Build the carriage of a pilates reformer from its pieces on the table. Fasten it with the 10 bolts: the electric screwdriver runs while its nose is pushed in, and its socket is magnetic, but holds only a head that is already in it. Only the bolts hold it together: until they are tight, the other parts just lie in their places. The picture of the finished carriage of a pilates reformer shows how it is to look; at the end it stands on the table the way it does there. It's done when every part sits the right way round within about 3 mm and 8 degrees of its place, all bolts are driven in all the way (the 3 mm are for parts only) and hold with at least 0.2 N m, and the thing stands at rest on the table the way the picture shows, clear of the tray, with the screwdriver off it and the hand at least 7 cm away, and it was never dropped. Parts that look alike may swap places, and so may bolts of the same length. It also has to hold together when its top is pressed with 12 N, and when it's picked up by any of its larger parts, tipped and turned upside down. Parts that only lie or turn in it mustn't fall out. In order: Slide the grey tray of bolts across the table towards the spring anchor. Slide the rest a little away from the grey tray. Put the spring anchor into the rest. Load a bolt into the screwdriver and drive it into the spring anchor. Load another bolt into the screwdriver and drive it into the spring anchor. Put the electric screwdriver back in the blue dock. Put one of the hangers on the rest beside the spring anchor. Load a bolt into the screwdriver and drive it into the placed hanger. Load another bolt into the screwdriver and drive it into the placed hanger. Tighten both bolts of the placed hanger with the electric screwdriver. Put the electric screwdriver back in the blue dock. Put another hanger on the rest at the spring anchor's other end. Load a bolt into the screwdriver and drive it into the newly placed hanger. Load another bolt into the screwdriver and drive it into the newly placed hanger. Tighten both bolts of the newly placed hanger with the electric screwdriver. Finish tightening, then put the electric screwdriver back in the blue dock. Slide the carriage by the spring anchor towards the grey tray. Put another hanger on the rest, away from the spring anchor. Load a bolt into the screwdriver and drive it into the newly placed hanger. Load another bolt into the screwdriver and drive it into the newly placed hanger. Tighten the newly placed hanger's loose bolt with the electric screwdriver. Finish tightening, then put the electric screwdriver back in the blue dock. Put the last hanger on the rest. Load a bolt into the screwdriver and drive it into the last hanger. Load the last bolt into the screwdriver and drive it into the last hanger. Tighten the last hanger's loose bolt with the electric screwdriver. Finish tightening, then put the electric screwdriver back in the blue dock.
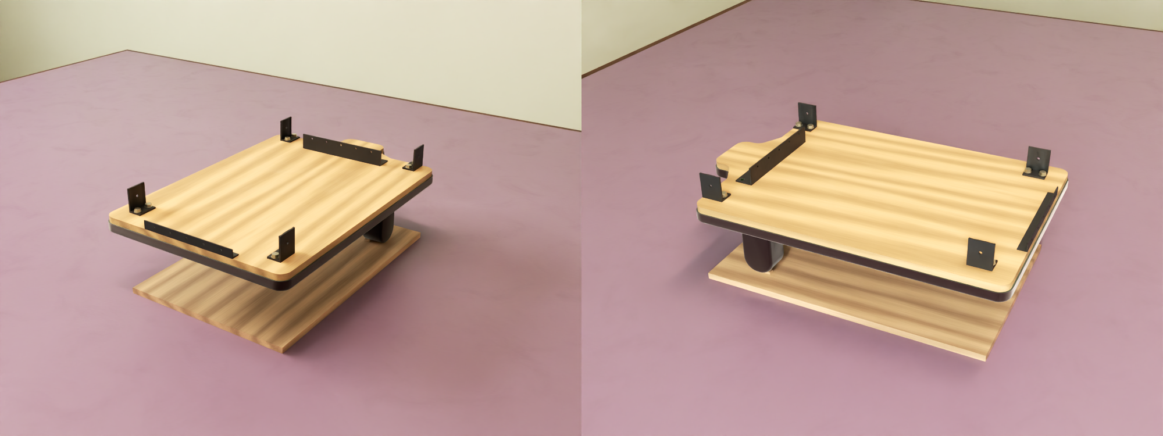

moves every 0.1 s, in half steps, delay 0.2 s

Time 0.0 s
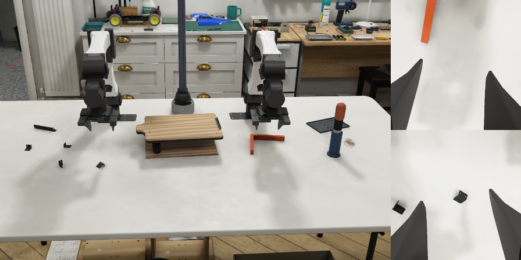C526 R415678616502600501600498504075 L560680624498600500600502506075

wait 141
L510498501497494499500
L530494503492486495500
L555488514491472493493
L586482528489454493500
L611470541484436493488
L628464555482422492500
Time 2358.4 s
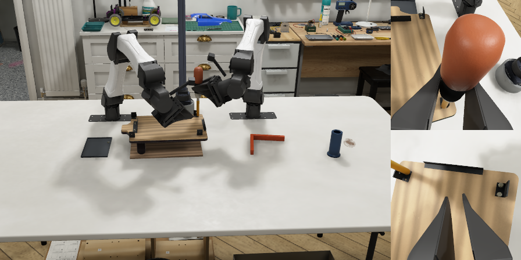C526 R493669633560573533541507409017 L495650660412539527527496596029

hold
hold
hold
hold
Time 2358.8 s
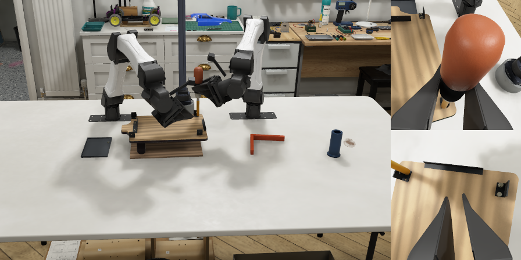C526 R493669633560573533541507409017 L495650660412539527527496596029

hold
hold
hold
hold
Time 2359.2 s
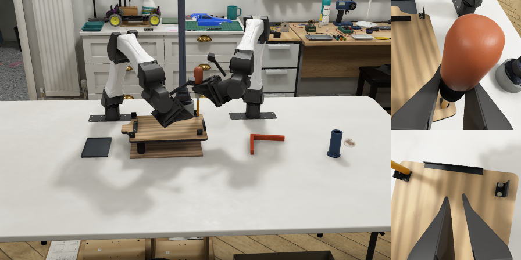C526 R493669633560573533541507409017 L495650660412539527527496596029

hold
hold
hold
hold
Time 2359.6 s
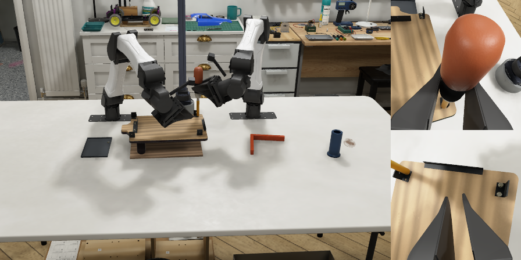C526 R493669633560573533541507409017 L495650660412539527527496596029

hold
R500514484498504504503
R497508499493498504500 L499464510493500511500
R493500520485490502496 L497472514492502510500
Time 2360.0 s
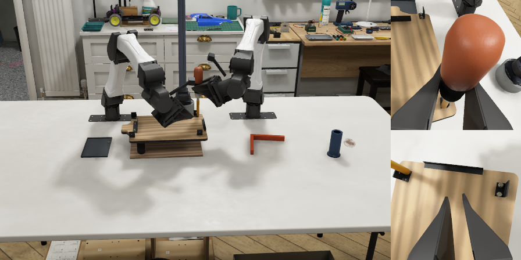C526 R493669633560573533541507409017 L495650660412539527527496596029

R483506542477482504500 L498474515491502508500
R471516561468474509500 L499474517488502507500
R463522571463470513500 L499472517488500512500
R463526566462468511506 L500466516490500515500
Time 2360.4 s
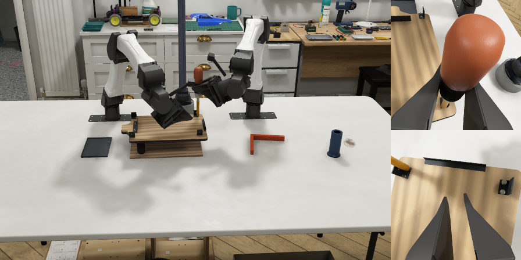C526 R492671635557575534543507410020 L495650661412540527528497596029

R468546547470472513496 L501464513491500517500
R474568527485478514500 L499464510
R484572512492484514497
R490560506497488511500
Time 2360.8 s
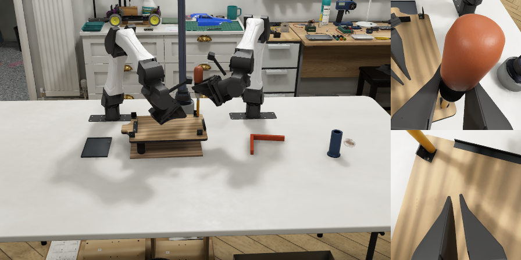C526 R486677646548582533555502416010 L495650662412540526528500596029

R495554503
R498548504502492508500
R496542505501494509500 L499462510
R496544505 L500458512493500516500
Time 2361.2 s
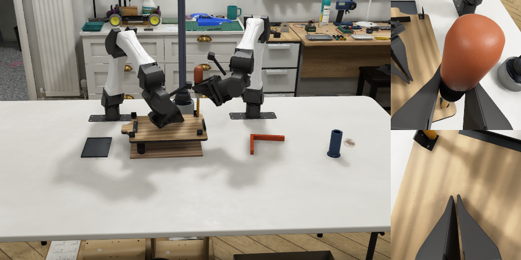C526 R486680646545583533557502418005 L495650662412540526528500596029

R495544503502494511500 L501448518490502518500
R493546504500494512500 L503434524483502519500
R493546504 L507422531477502520500
L507418535473500521500
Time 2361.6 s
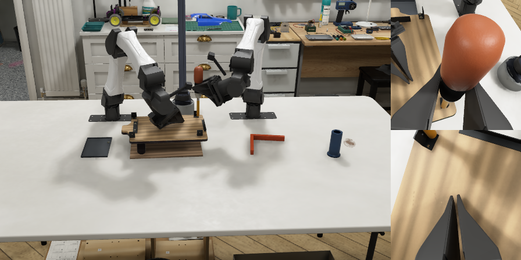C526 R486681646545583533557502418005 L495650662412540525528501596029

R496528505498496508500 L508422533475502520500
R501508506495496503500 L506434529478502518500
R501492506490496499500 L503448521
R503478505488496495500
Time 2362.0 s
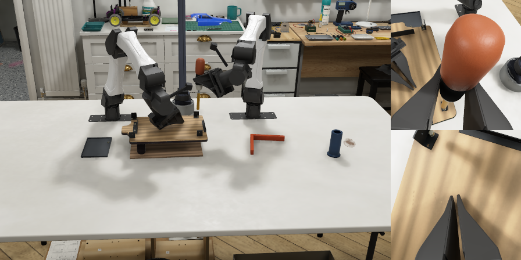C526 R486681646544583533557502418005 L496642666410540520527514595029

R503474505485496495500
L500464512494502513500
R501480506
hold
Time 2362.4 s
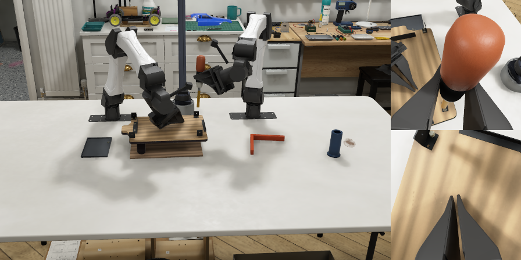C526 R486680646545583532557501418005 L497641666410540520527515595029

hold
hold
hold
hold
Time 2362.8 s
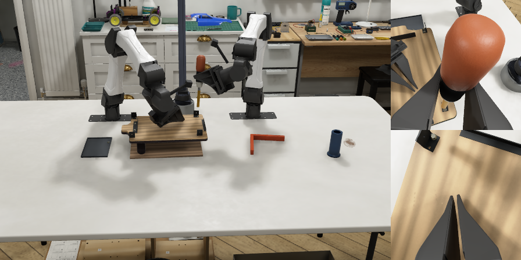C526 R486679646545584531557499418005 L497641666410540519527516595029

hold
hold
hold
hold
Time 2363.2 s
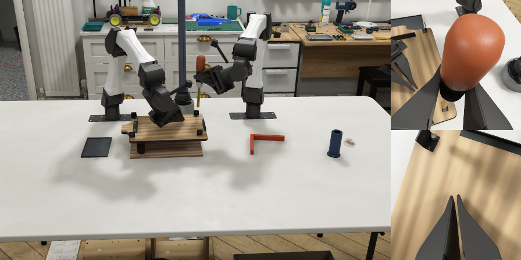C526 R486679646545584531557499418005 L497641666410540519527516595029

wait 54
R493486497489498497500 L493458504498504515500
R487476489485502498500 L485446498500506516500
R470464481476506495500 L472420491497510518500
R450452471467510496500 L458390488490514522500
R417448458458518499500 L444364489486518524500
R387452446450526506505 L440350494484520528500
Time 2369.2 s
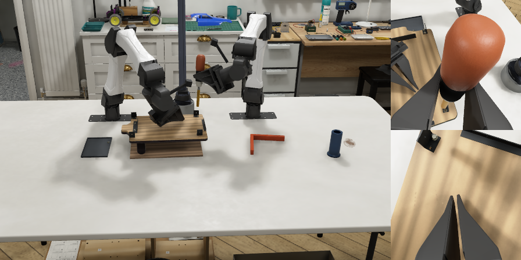C526 R485677646546584528557496418005 L495638666410539520529518594029

R361466443448532514505 L444352503486522527500
R346484445450536522497 L452366510489520525500
R339506451455540529500 L464390514496518521500
R334528459462540534497 L475414517501514518500
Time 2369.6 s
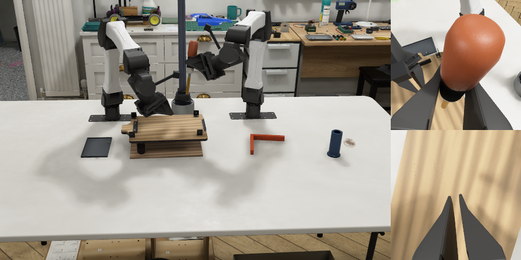C526 R470669639548587505544481412007 L486621663409535522534533588029

R334550468472540540500 L484436516505512513500
R339564475481540542500 L490450515
R341578487489538544500
R345590501497536541500 L495464512
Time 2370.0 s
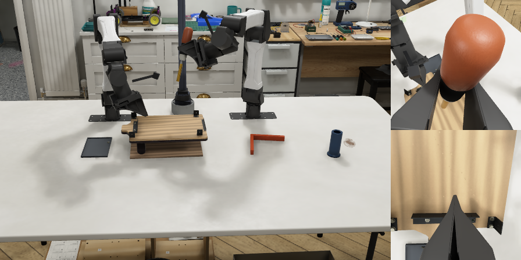C526 R449671635537592485529473408000 L483612664409532525537538585029

R352602518506532541500
R364610529515528537500
R374620538525524539500
R378632549537522543500
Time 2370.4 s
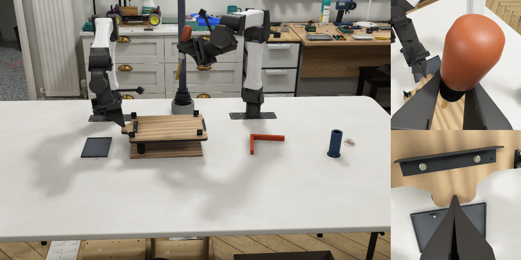C526 R429682634521595478513475404000 L482611664409532526537537585029

R403622553540514539500
R449568532523504523500
R471534510
R480522502505498509500
